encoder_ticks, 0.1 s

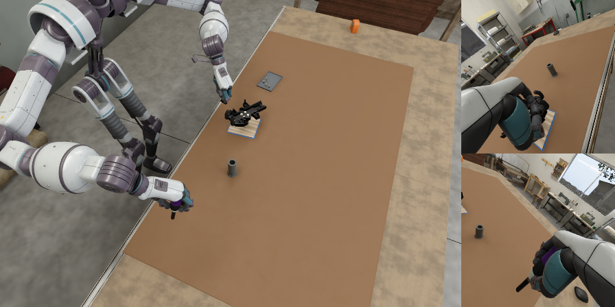R joints 68 73 -39 89 89 -65 -17, 719 -558 1093, 1 0 -100, 91 42 1, 25, tips 22 37 152, 34 82 154, 9 83 153. L joints 62 53 -60 127 43 -67 34, 575 106 928, 1 0 -100, -83 56 -1, 0, tips 25 -47 133, 28 -70 135, 9 -56 78. Torso joints 509. Base. Camera 1092 -922 2033, -25 54 -80, 91 42 0
2822,2879,1608,3055,3062,1305,1852,25,22,37,152,34,82,154,9,83,153,2752,2646,1371,3495,2538,1289,2431,0,25,-47,133,28,-70,135,9,-56,78,509,0,0,2048

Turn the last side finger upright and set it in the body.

2823,2879,1608,3055,3061,1304,1852,10,24,60,145,32,72,151,8,70,148,2723,2677,1374,3483,2535,1331,2419,0,26,-51,131,28,-67,133,9,-56,78,510,0,0,2048
